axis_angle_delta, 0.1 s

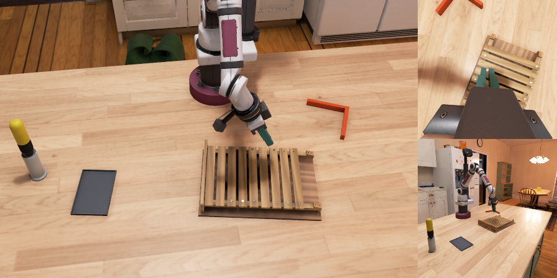R 353 91 117, -10 44 -89, 99 12 -5, 6. Camera 1131 -171 995, -67 9 -74, 13 99 0

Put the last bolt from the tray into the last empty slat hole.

position: -0.7 4.3 -1.0; rotation: 0.91 -0.19 0.36 7.0; gripper: 0.4
